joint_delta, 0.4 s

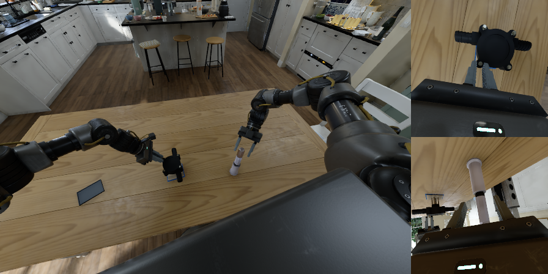R joints 84 47 -122 79 -61 53 -9, 412 -333 900, -49 59 -64, -77 -64 0, 60. L joints 76 25 -98 86 -52 7 -130, 529 68 882, -7 -49 -87, -99 15 0, 14. Torso joints 804. Base. Camera 121 -26 1494, 59 -22 -78, -35 -94 0

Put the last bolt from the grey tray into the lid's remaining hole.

R500500500501500499501500 L505509502508496503501509
